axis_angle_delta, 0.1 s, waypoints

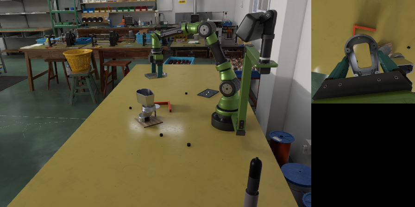R 408 -179 225, 2 5 -100, -52 85 4, 85. Camera 173 1244 648, 16 -91 -39, -99 -16 -4

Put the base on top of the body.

position: 0.3 3.4 0.8; rotation: -0.02 -0.03 1.00 15.0; gripper: 7.5
